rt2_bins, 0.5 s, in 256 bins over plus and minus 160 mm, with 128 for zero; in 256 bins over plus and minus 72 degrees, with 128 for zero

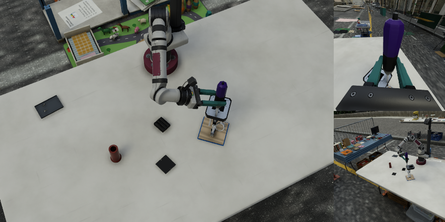R 478 24 324, 29 89 -34, 95 -31 0, 34. Camera 1059 -482 1519, -45 22 -87, 45 90 -1

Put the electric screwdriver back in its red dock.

0 127 120 143 127 127 125 255
